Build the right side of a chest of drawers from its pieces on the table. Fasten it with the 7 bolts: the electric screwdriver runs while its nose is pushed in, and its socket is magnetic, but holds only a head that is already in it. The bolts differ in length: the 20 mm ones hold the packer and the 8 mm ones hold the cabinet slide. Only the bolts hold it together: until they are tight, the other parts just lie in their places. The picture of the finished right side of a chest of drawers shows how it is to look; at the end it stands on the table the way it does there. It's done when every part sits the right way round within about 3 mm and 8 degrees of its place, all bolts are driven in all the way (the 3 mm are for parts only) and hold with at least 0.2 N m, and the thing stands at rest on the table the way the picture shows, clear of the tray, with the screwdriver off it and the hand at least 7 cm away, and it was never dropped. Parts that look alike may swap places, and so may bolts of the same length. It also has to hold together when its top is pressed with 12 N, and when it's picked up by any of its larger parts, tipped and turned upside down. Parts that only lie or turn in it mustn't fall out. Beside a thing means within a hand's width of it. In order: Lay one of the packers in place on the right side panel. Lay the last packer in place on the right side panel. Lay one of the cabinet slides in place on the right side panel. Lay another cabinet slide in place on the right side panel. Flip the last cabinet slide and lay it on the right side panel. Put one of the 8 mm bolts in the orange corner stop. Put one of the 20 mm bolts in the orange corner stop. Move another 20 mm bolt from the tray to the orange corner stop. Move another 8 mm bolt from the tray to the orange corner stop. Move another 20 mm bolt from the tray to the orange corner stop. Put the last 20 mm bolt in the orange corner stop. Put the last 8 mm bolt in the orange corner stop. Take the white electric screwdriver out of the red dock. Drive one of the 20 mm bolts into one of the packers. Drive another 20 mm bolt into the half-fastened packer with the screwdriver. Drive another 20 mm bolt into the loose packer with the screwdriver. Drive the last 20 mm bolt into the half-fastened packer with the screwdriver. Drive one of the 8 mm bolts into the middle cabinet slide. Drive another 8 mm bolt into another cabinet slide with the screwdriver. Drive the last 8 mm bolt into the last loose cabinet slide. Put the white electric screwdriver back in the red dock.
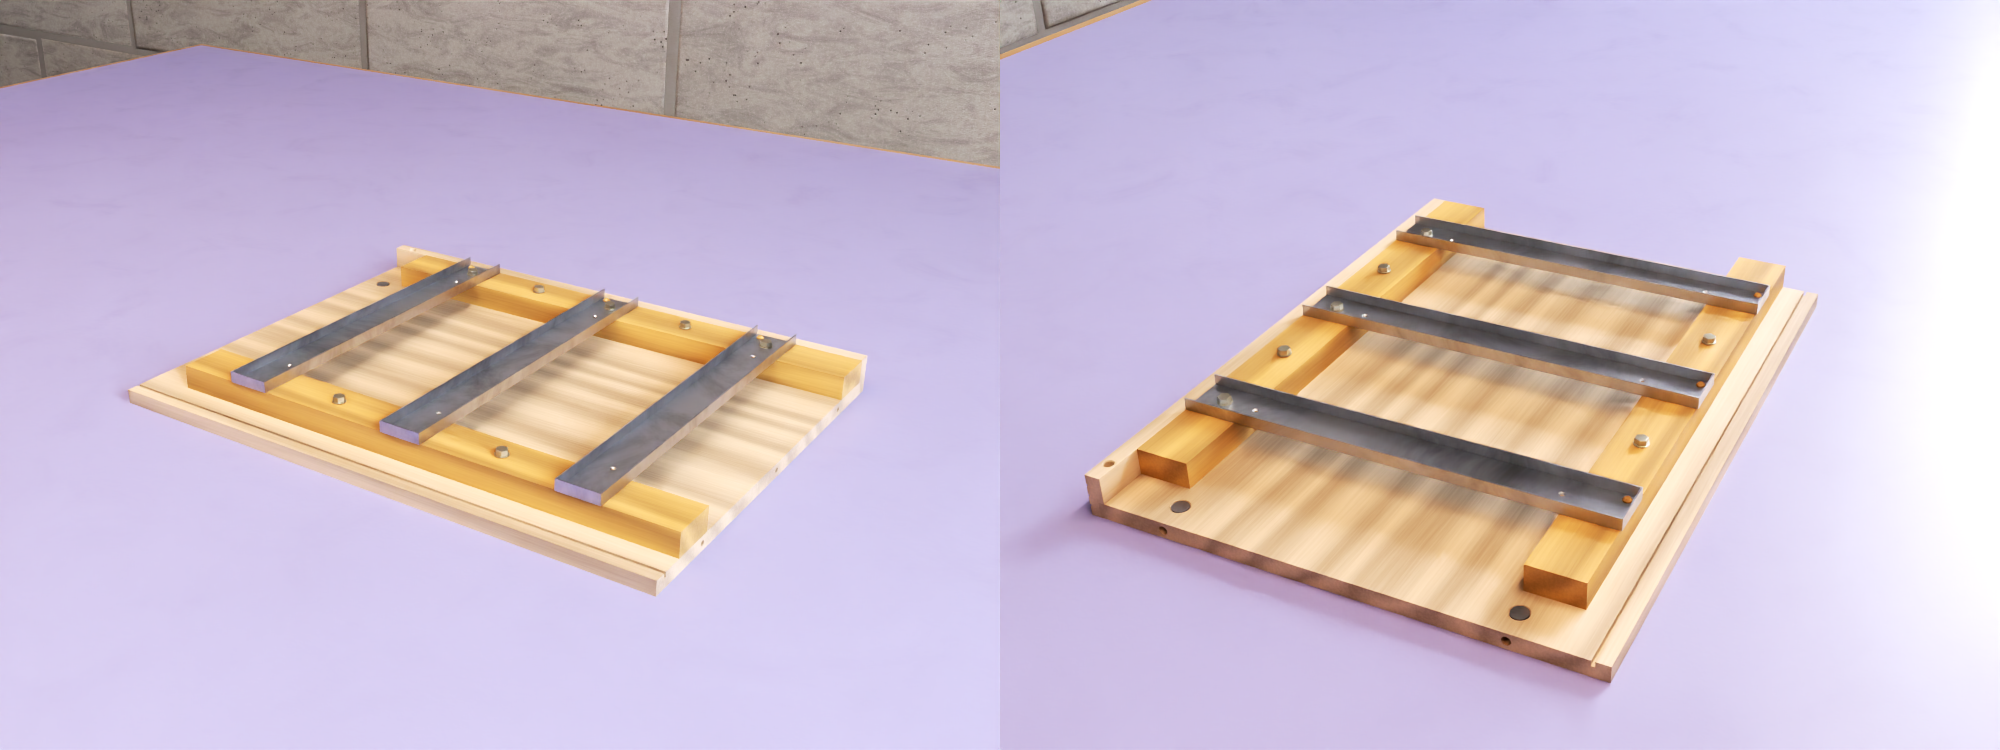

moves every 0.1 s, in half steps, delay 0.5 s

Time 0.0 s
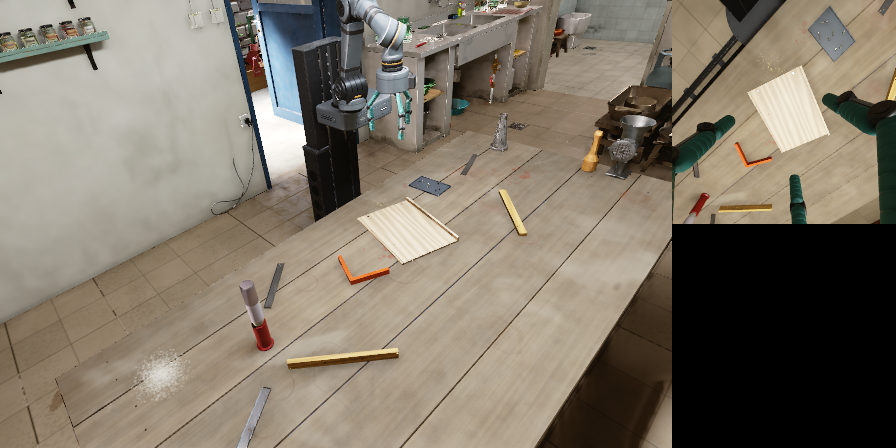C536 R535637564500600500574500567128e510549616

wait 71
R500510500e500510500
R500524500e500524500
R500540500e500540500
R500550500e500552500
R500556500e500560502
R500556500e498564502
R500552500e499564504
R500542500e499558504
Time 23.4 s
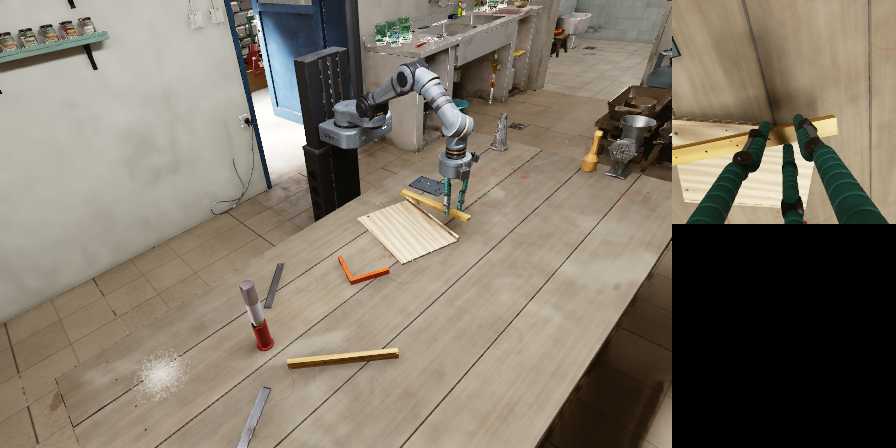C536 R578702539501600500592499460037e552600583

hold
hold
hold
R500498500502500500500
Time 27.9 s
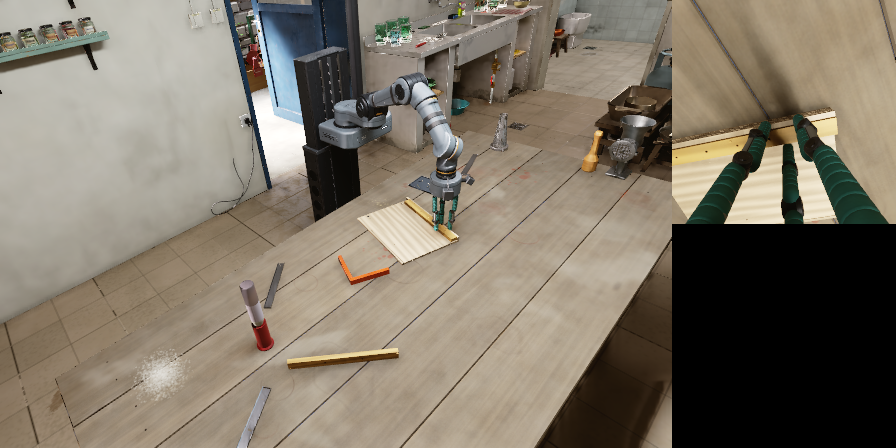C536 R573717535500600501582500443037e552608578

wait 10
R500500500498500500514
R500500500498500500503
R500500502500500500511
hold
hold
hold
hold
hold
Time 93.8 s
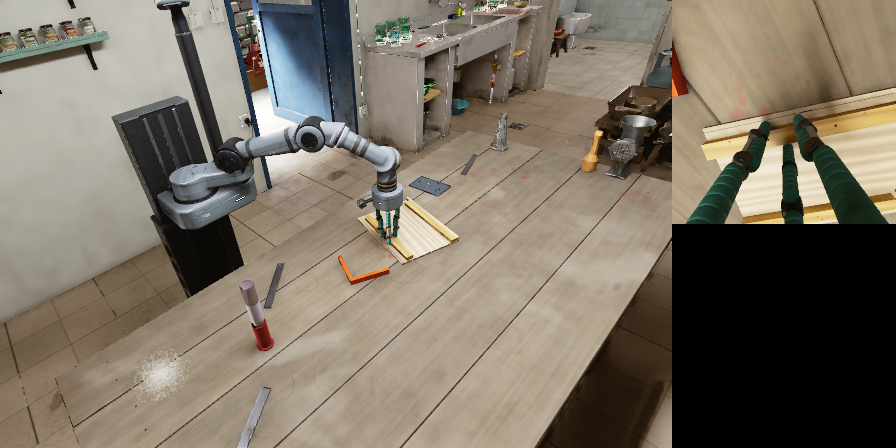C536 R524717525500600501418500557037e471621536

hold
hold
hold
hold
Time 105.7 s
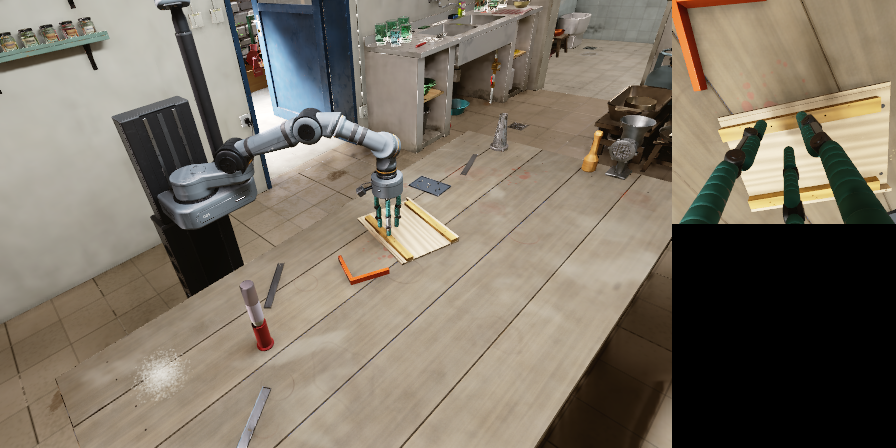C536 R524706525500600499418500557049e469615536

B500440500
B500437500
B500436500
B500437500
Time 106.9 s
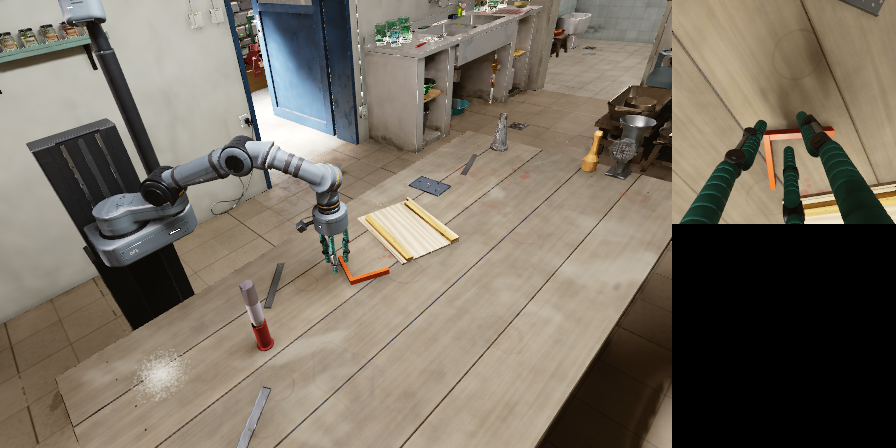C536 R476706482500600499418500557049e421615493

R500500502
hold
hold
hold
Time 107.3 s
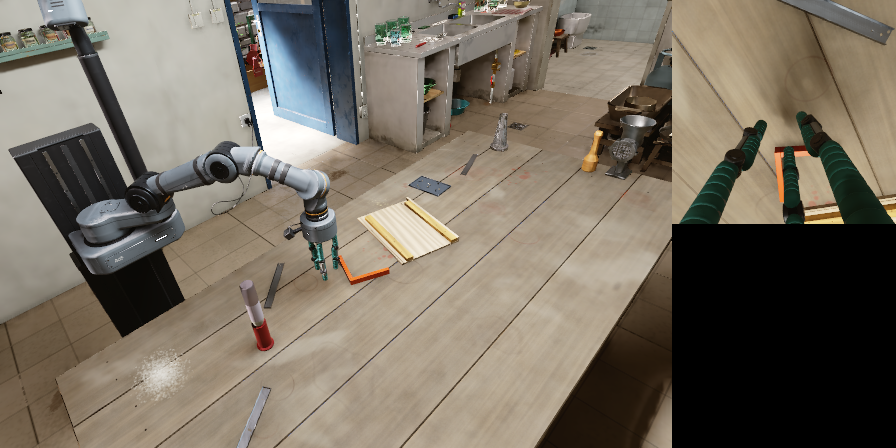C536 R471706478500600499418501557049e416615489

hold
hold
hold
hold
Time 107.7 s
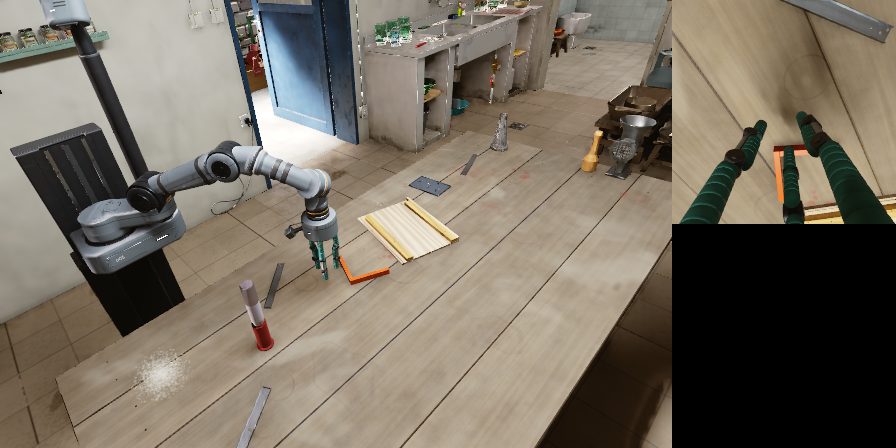C536 R472706478500600499418500557049e416615489

hold
R500498498500500500515
R499496496
R495490489500502498500
R492478473500506498500
R486464454499508496500
R480454431499512494500
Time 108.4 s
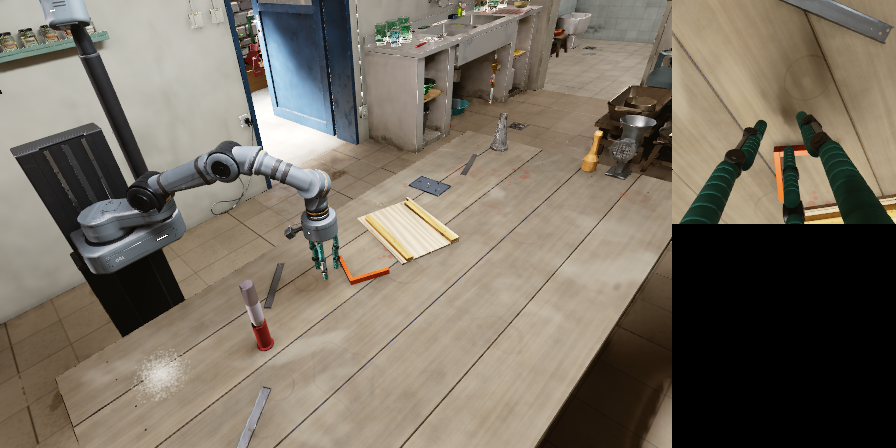C536 R472706478500600499418500557050e416615489

R475448417498514492500
R473450408500516492500
R472456404500516492500
R472464404498516492500
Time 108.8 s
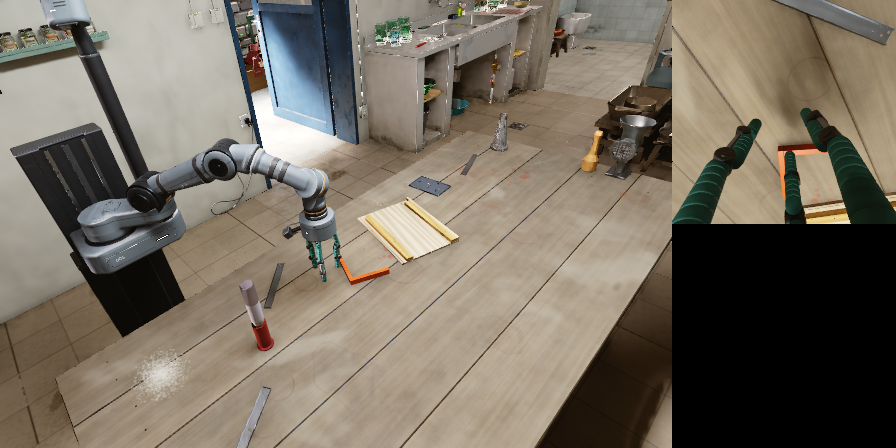C536 R471704475501600499419501558064e415612488

R472470404498516490500
R473476406500516490500
R472482402500516492500e473496451
R472488402500516492500
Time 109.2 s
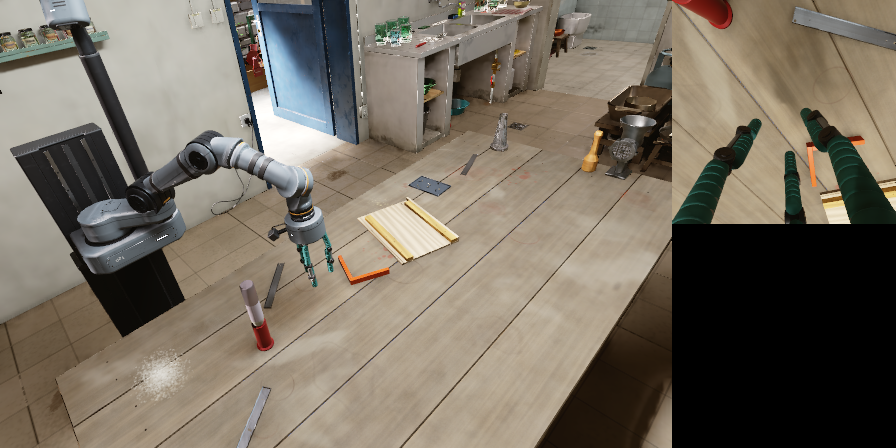C536 R465692456508600498426507567064e406601476

R471496406500516492500
R471502406500516490500
R472508404502516489500
R472516404502516489500
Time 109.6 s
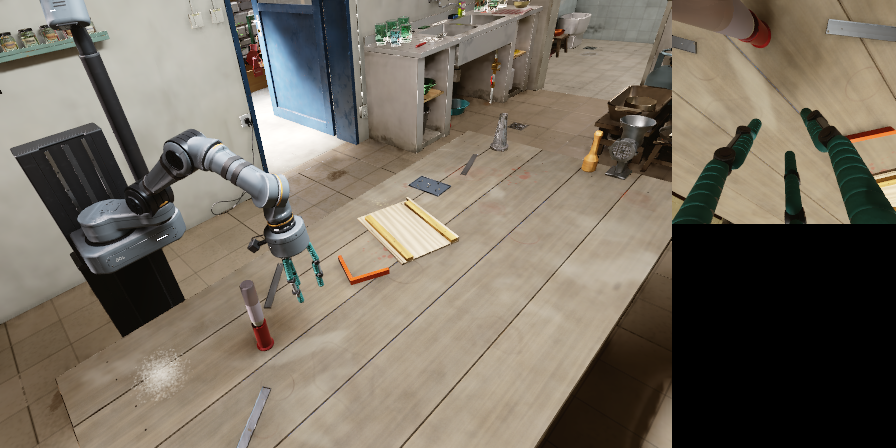C536 R459685435515599496436513576064e399597466

R472524404502516489500
R470528404502516489500
R470534404502516489500
R470542404502516489500e478544439
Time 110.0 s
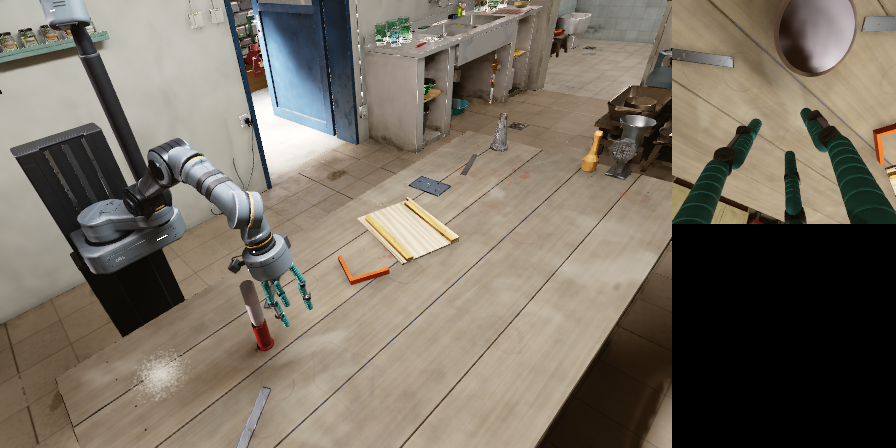C536 R453685414521598494446516583064e394598453

R471548406502516489500
R472552412502516489500
R476552421500512490500
R484544438500510492500
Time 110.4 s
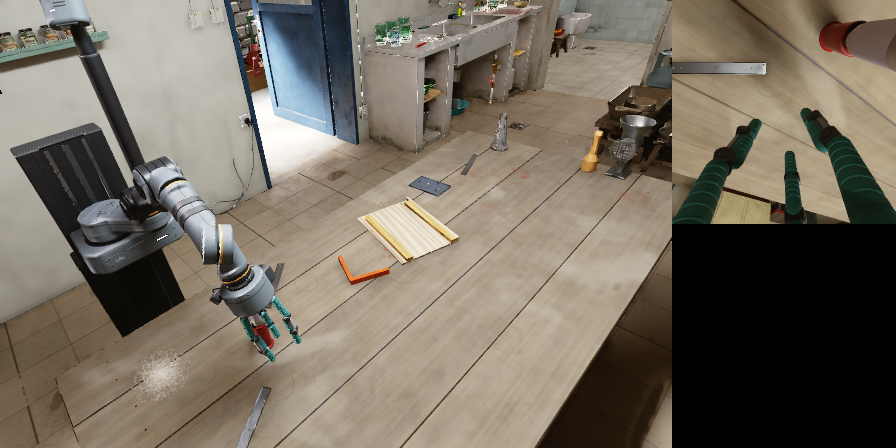C536 R446690393527596493458518589064e389604439

R492530463501506494500
R496516482499504496500
R501506494
hold
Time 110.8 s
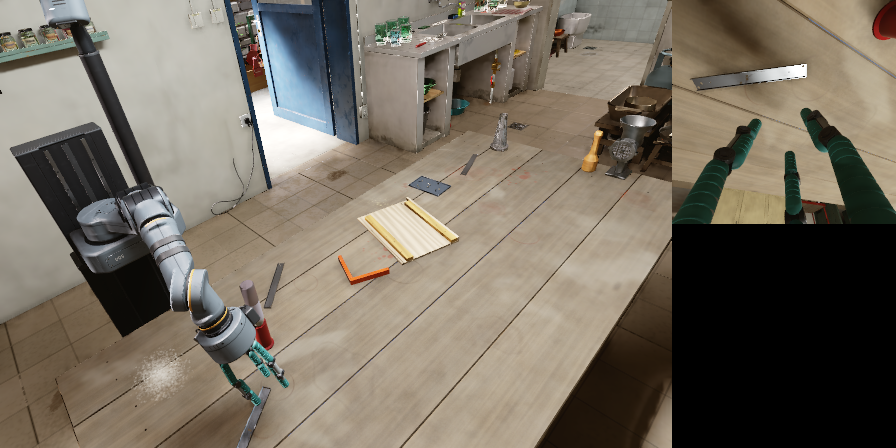C536 R440701373533594492470518594064e384616425

hold
hold
hold
hold
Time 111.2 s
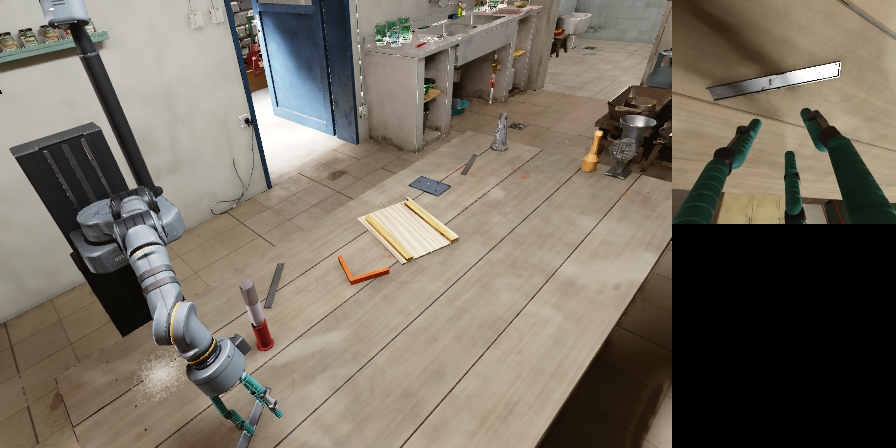C536 R438707365536593491475519595064e382620420

hold
hold
hold
hold
hold
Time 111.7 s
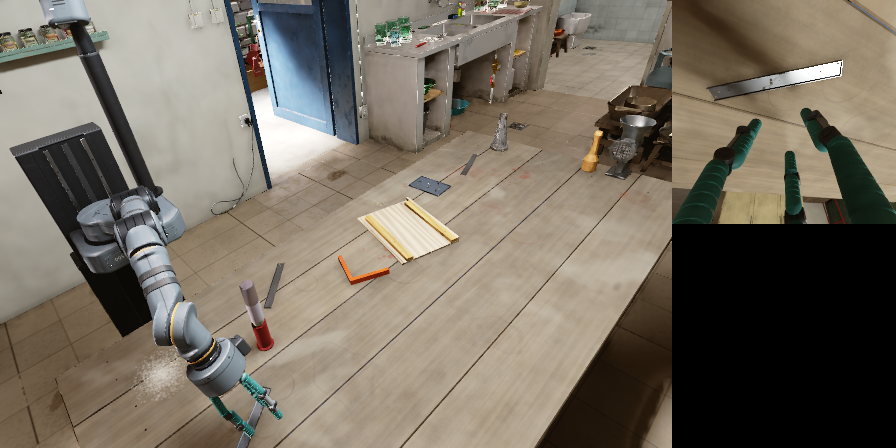C536 R438707365536593490475520595064e382620421

R500504500
R500510498
R501522496500502500500
R501534496
R501540496500502500500
R499536496
R498530498500502500500
R496522501
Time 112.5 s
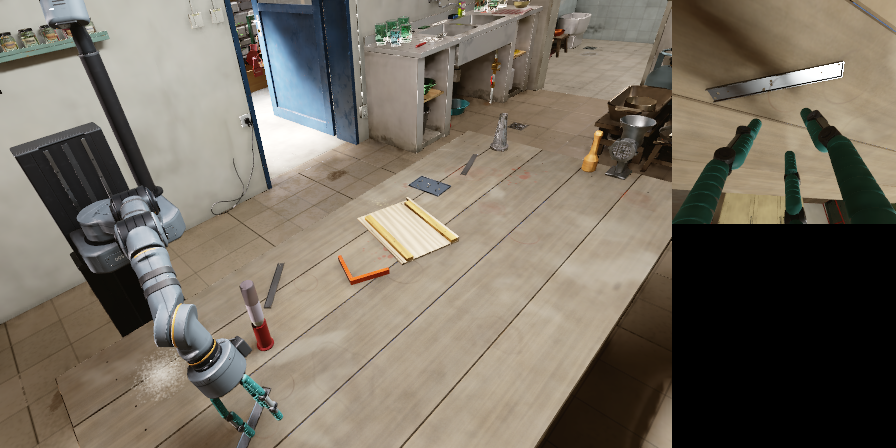C536 R438709365536593490475520595064e383622420

R492516502
R486508503
R479504505
R475500508
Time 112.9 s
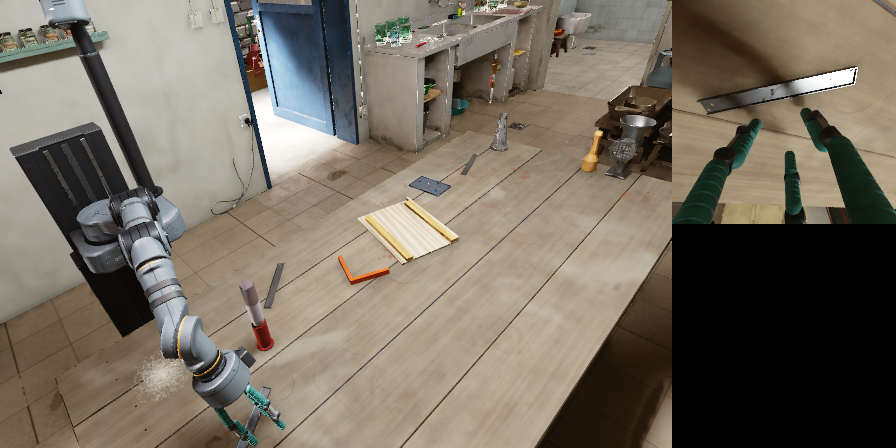C536 R438717364536593490476519595064e383627419

R467500509
R461502511
R459502509
R461500511e480490511
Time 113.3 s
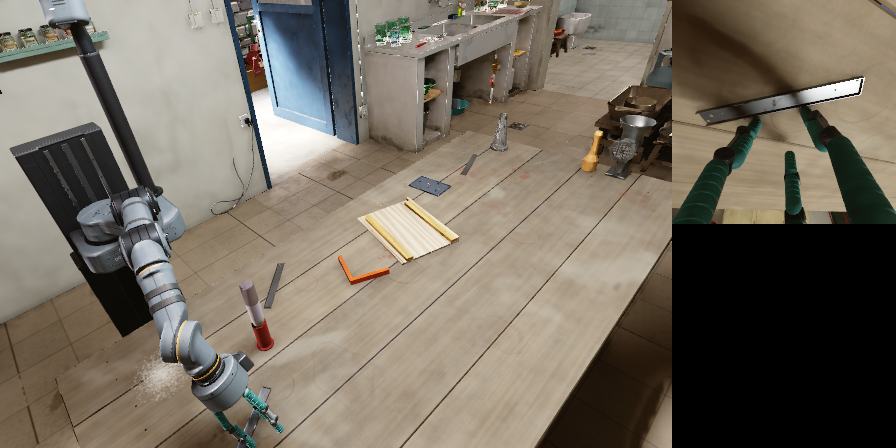C536 R435719365536593490477519595064e382627419

R459500509
R459502511
R461500509
R465500510
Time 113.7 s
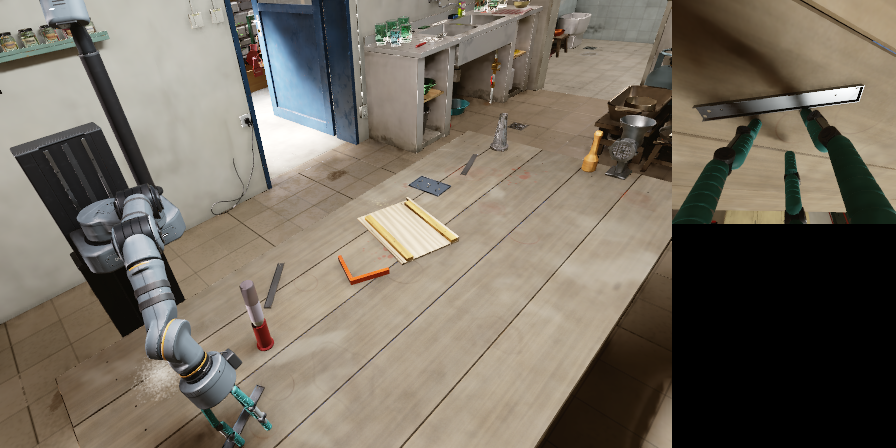C536 R427719367536593490477520595064e379622421

R475500506
R486502503
R494502501
hold
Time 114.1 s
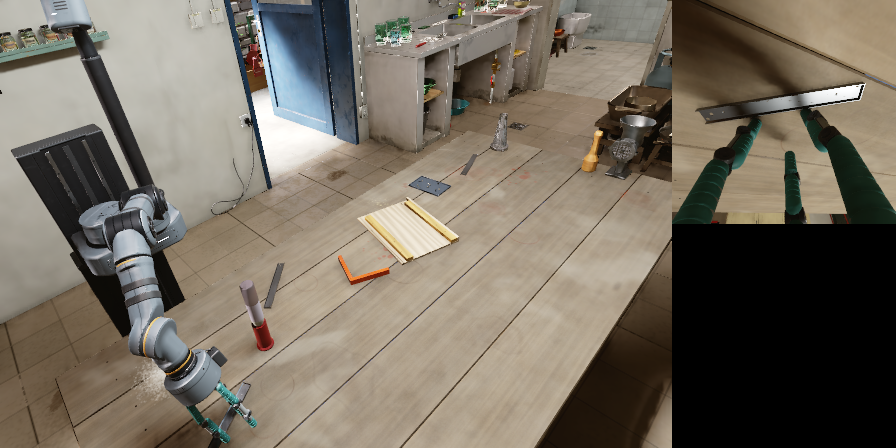C536 R420719369536593490477520595064e375620423

hold
hold
hold
hold
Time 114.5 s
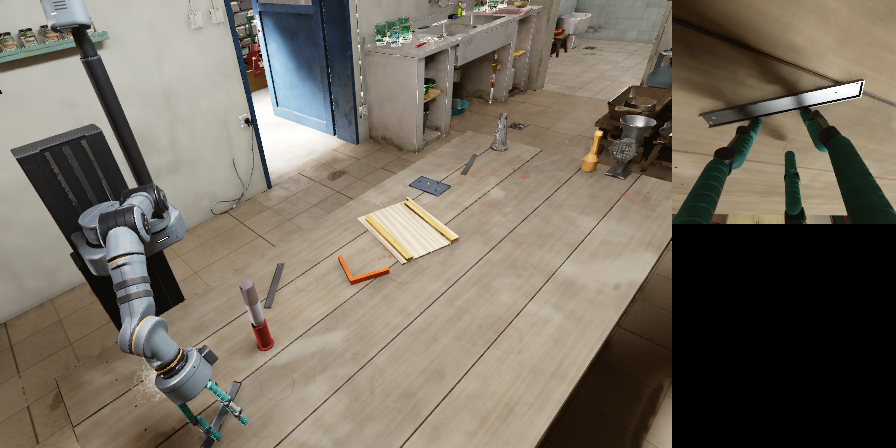C536 R415719370536593490477520595064e372618424

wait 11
R502498500
R504494499
R506486499
R508478498
R506468499
R502458500501500504490
R493460504505500511500
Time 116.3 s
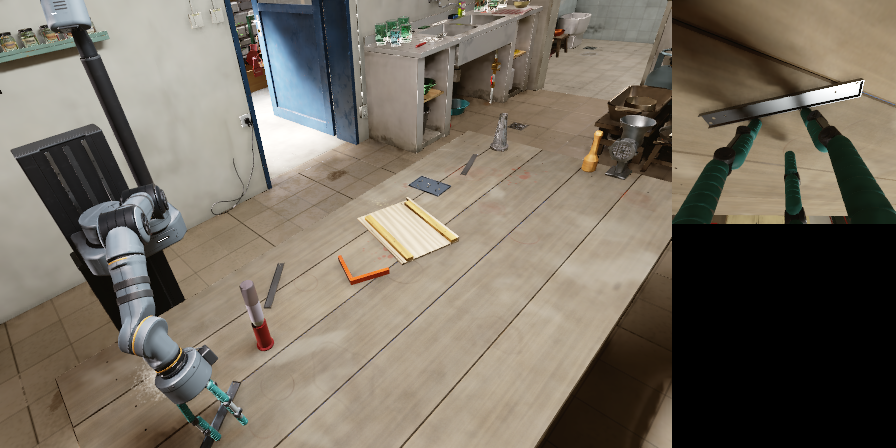C536 R415719370536593490477519595064e372618424

R483466506507500521500
R473480506509498531500
R467494509511498539500
R467502507508500535500
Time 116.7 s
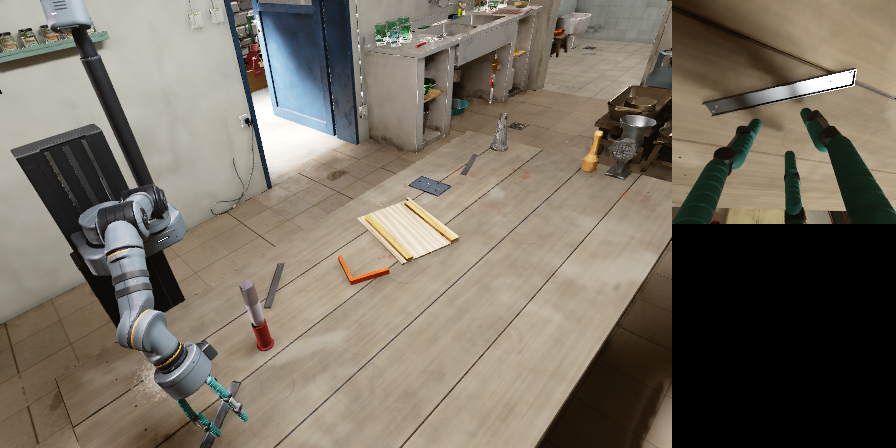C536 R416712370535593490476519595063e373614425

R475504506506500527500
R483504506504500518500
R493504504502500510500
hold
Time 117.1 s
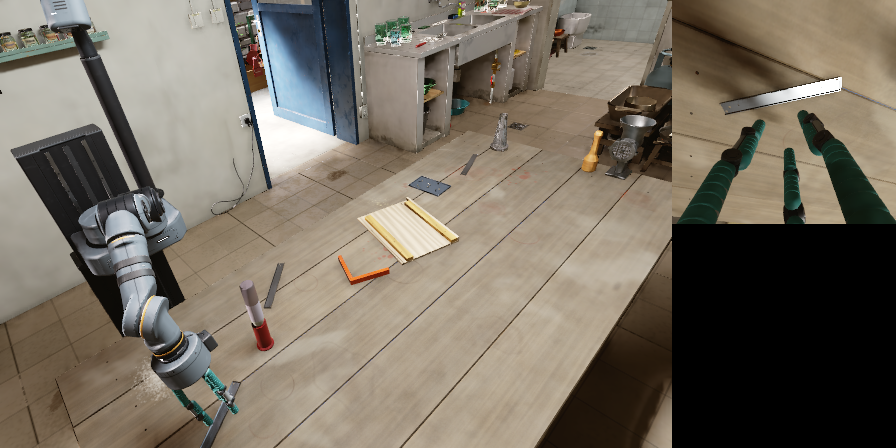C536 R411707372514599496473508596054e376612423

hold
hold
hold
hold
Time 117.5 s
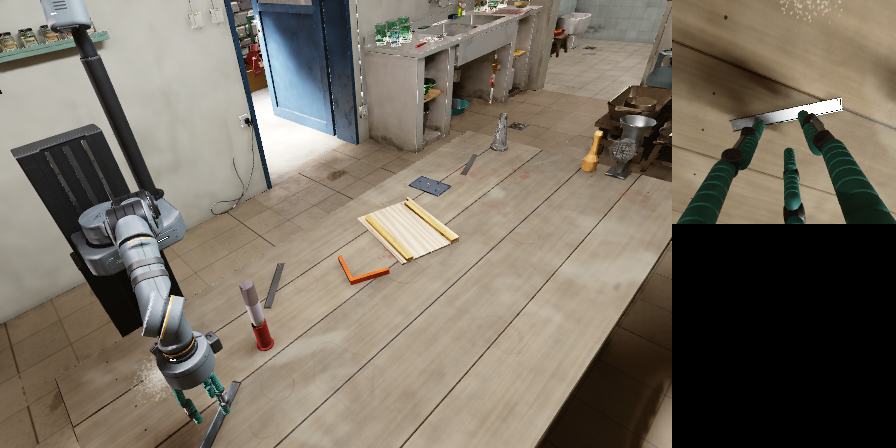C536 R407708373500600499473501596054e380614421

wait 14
R498502500
R498504500
R496514501
R492528502
R490538502
R491540504
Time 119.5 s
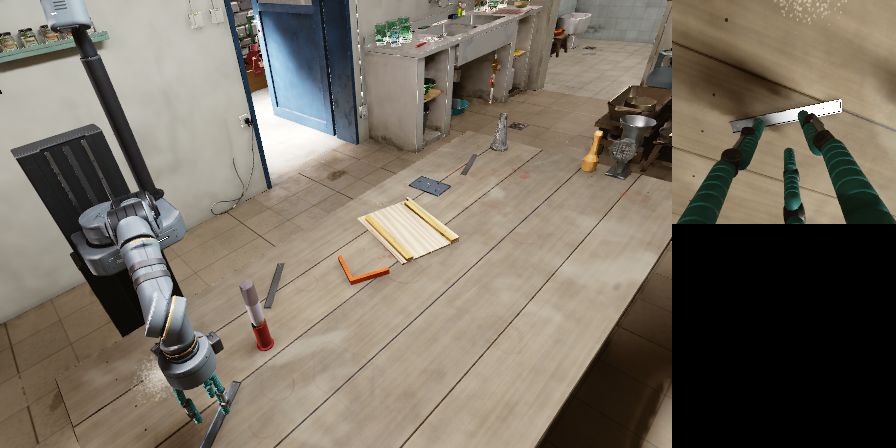C536 R407708373500600499472501596054e380615421

R494534501
R498528500
R500518500
R500508500
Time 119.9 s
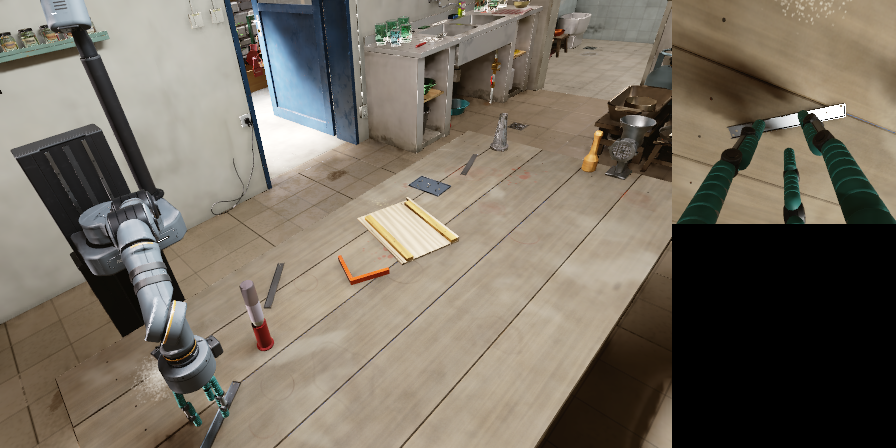C536 R406713373500600499472500596054e380617421

hold
hold
hold
hold
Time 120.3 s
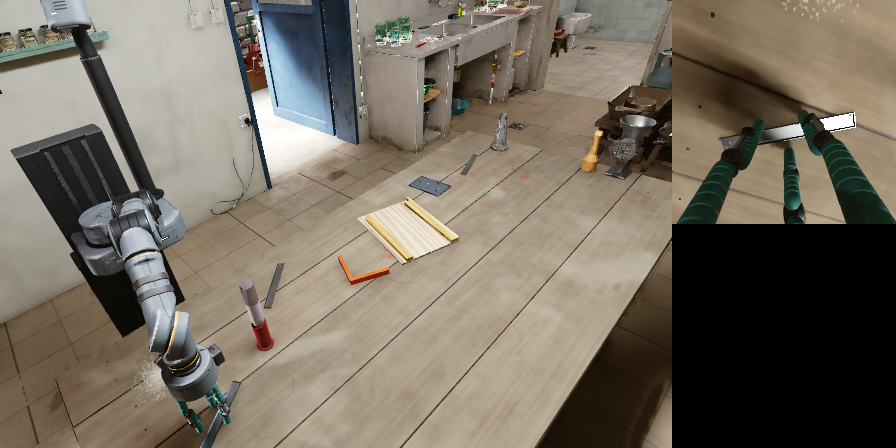C536 R405720373500600499472501596054e380620420

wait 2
R500502500
R502504500502500500500
R502508500
R502508500
R502506498
R500506498
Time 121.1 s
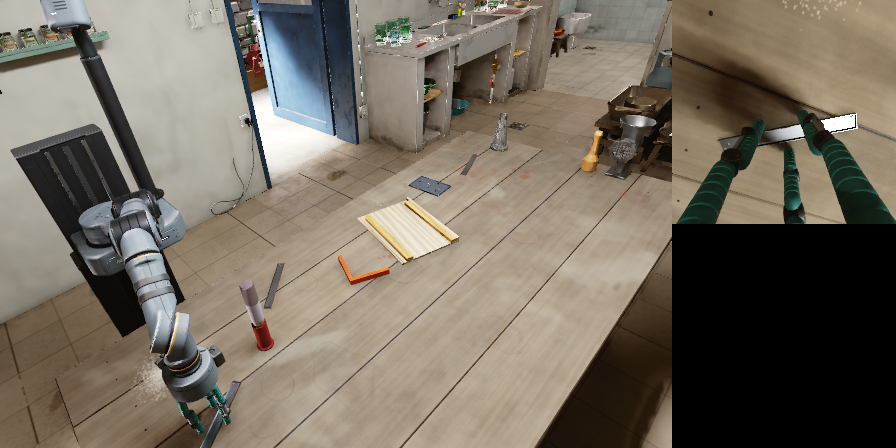C536 R405720373500600499472501596054e380620420

R500506498
R500500500
hold
hold
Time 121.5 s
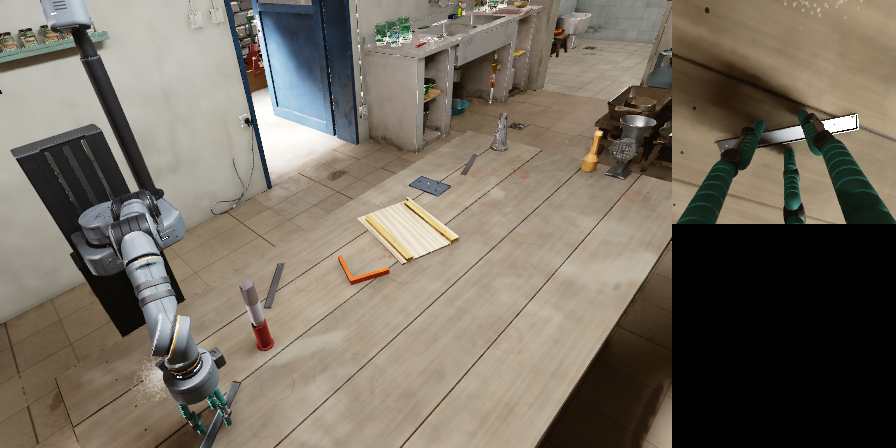C536 R405721373500600500472500596054e380621419

hold
hold
hold
hold
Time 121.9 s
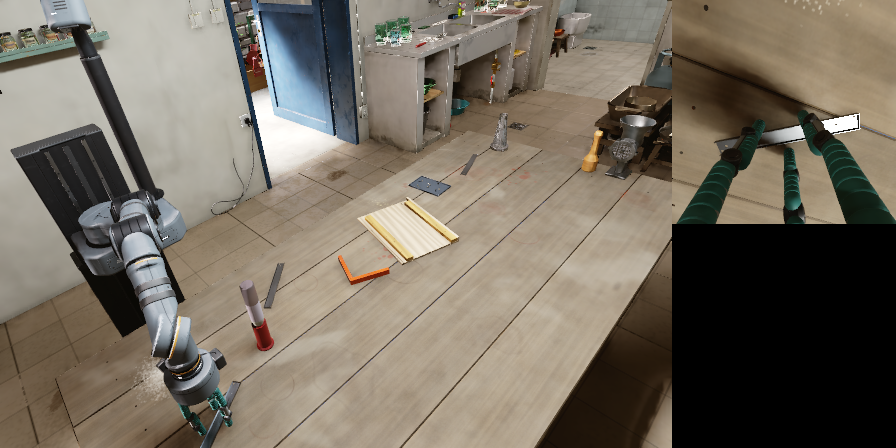C536 R405722373500600500472500596054e380621419

hold
R500498500500500500472
hold
hold
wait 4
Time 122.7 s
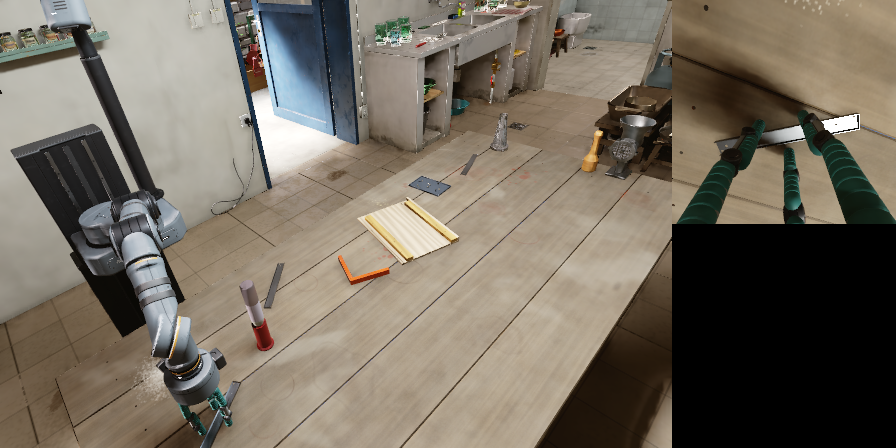C536 R405721373500600500472500596050e380621419

hold
R500500500500500500490
hold
hold
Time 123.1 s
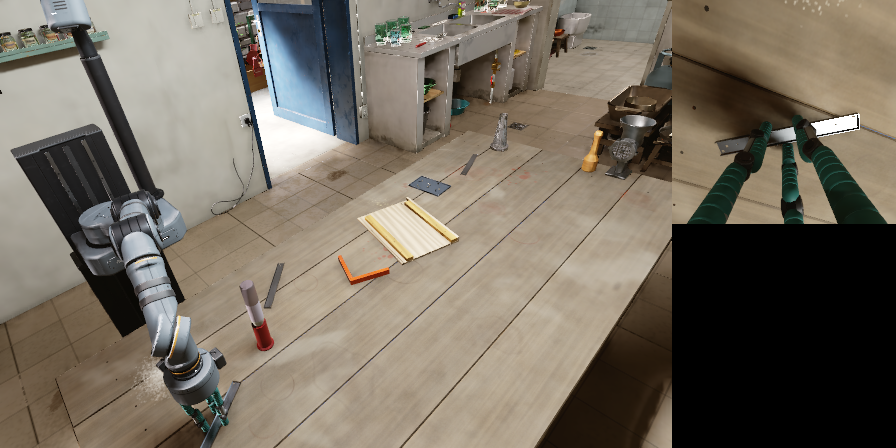C536 R405721373500600500472500596034e380621419

hold
hold
hold
hold
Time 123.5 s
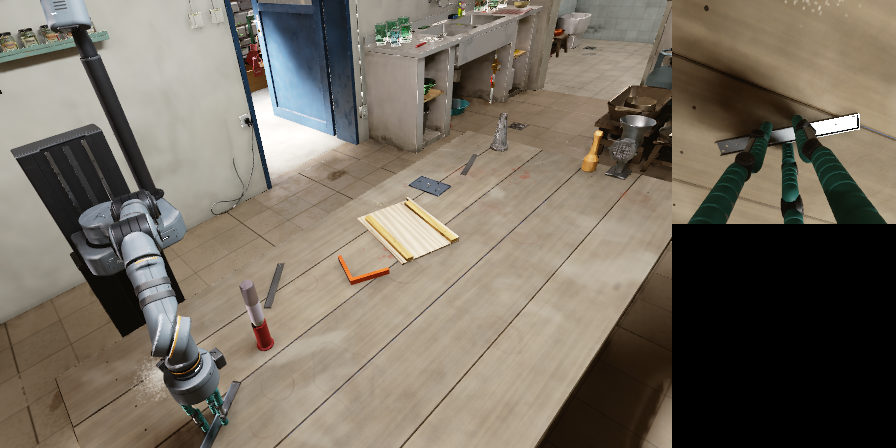C536 R405721373500600500472500596034e380621419

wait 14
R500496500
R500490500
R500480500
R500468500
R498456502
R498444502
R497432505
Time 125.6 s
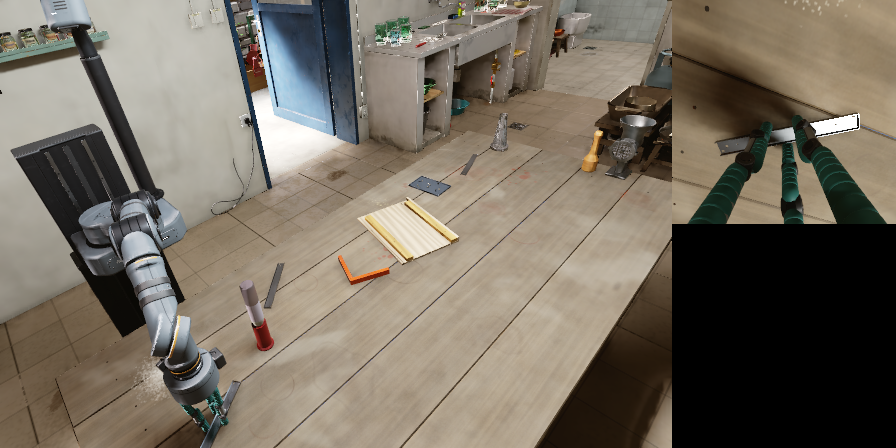C536 R405720373500600500472500596034e380621419

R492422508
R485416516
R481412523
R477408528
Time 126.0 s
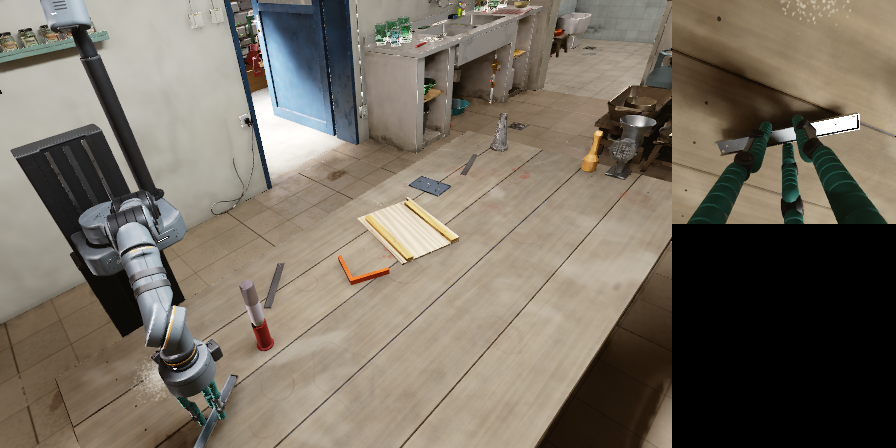C536 R405711373500600500472500596036e379614421

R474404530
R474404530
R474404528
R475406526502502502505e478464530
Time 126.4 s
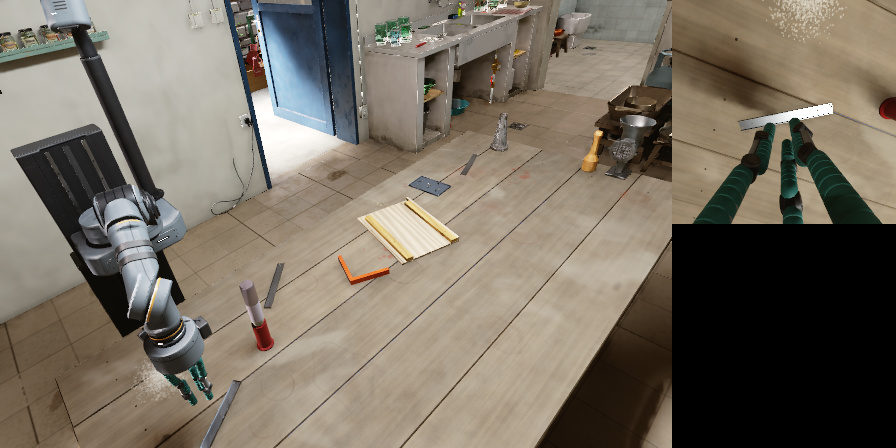C536 R402693376501600499472501596024e375602426

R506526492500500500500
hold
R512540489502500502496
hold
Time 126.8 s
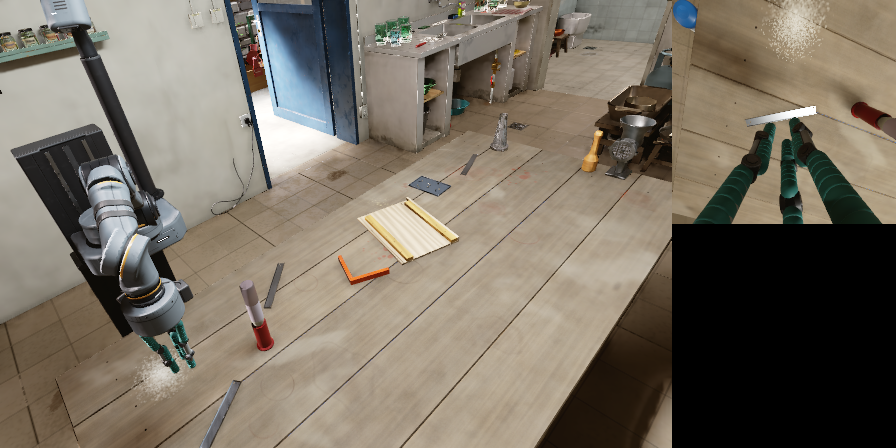C536 R397672383501600499472501596024e369589435

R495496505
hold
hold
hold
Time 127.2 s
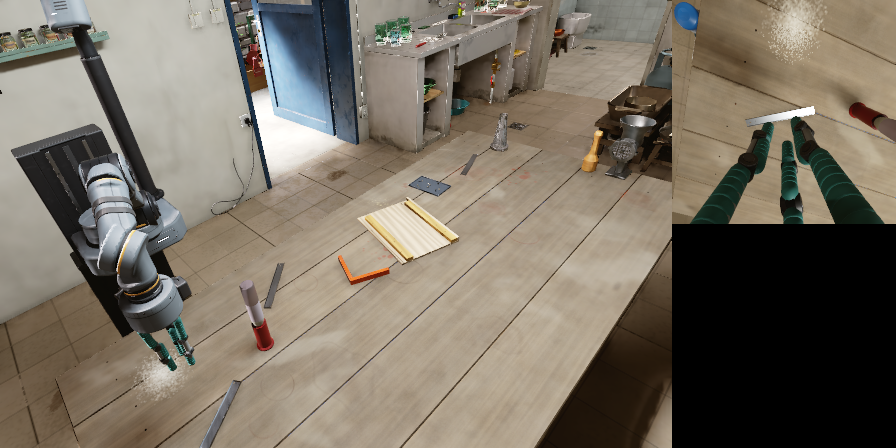C536 R398676381500600499472501596028e370591434

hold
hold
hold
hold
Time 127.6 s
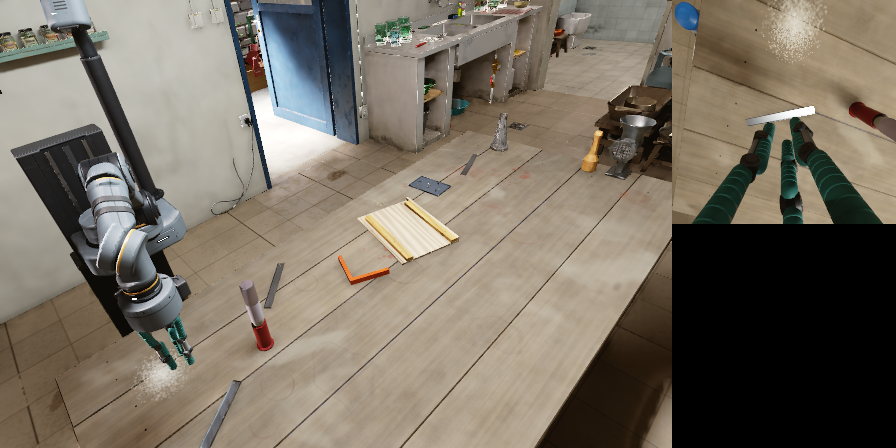C536 R398675382501600499473501596026e370591434

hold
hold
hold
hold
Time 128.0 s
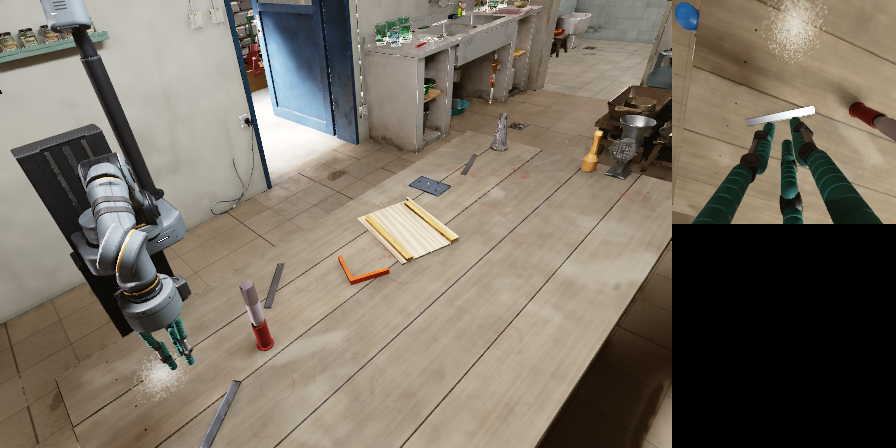C536 R398675382501600499473501596026e370591434

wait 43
R500502500500500500528
R502504500
R503514497
R509530494
R514554489
R522576481500502500500
R526590478
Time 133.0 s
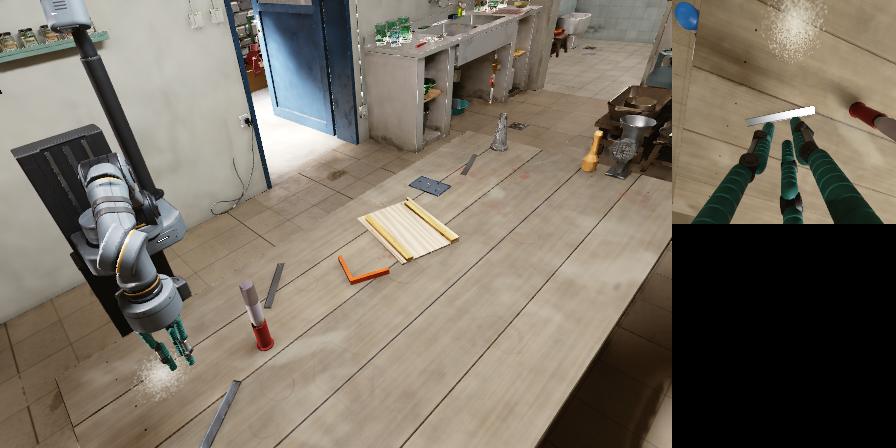C536 R398675382501600499473501596036e371592434

R525594476500502500500
R521586477
R518566482
R511544487
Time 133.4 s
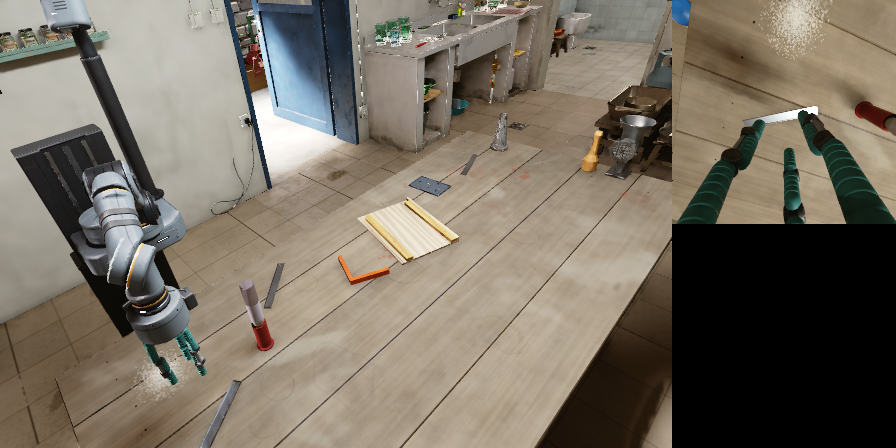C536 R401686379500600500473501596054e374598429

R507522494
hold
hold
R500500500
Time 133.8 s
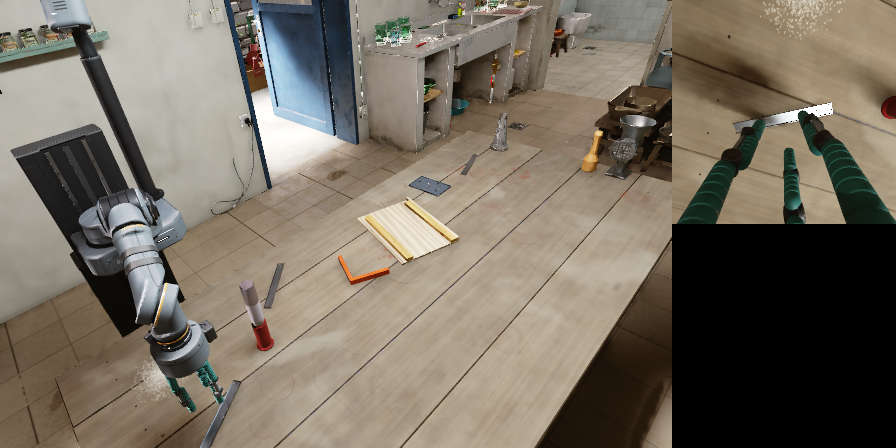C536 R406705375500600500474499597054e378610422

hold
hold
hold
hold
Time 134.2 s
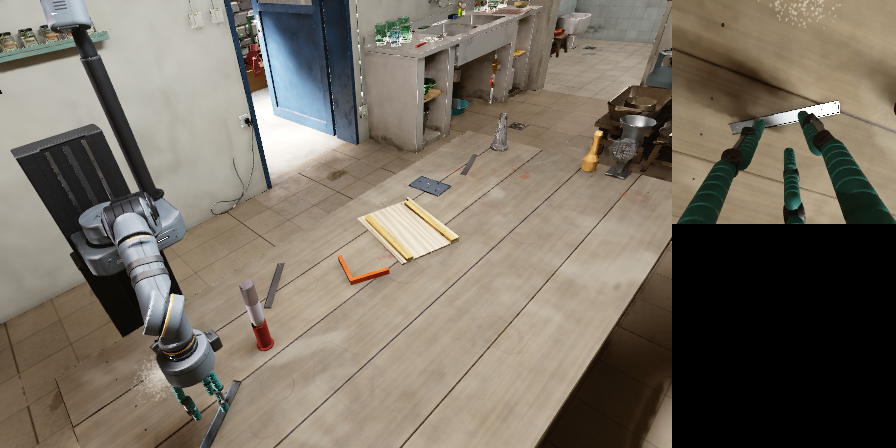C536 R407707374500600500474500597054e379612422

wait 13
R500504500
R498510500
R496522499
R494532499
R494538499
R496538501
R498530500
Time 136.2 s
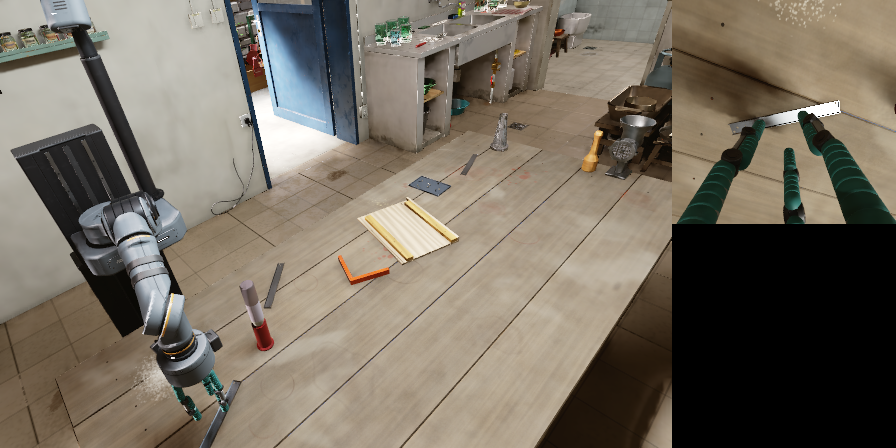C536 R407708374500600500474501597054e379612422

R498522500
R498514498
R500506500500502500500
R500502500
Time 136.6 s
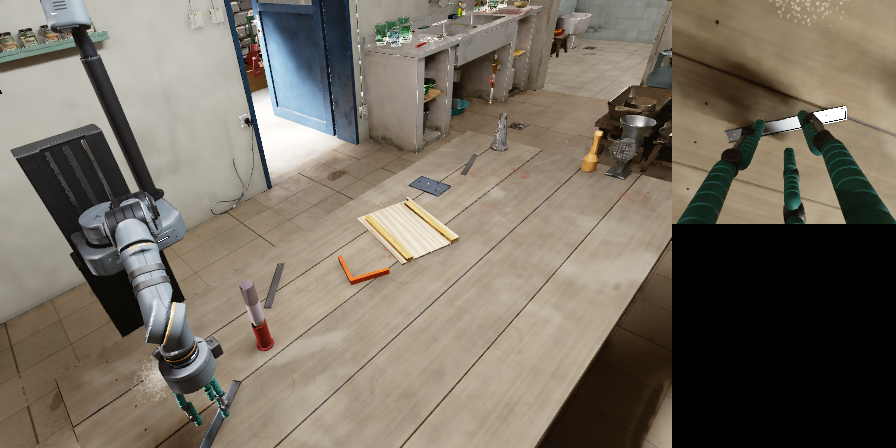C536 R405715374500600500474500597054e379616420

hold
hold
hold
hold
